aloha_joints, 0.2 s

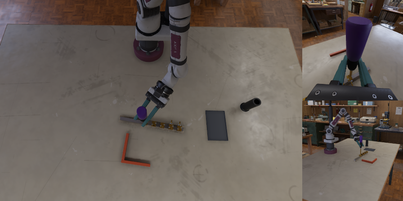R joints -21 30 129 -122 60 -39, 445 -26 160, 66 -55 -51, -64 -77 0, 29. Camera 559 9 781, -30 1 -95, -1 100 1
[-0.362, 0.527, 2.252, -2.127, 1.047, -0.682, 0.36]

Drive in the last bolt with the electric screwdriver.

[-0.362, 0.537, 2.251, -2.135, 1.050, -0.671, 0.00]
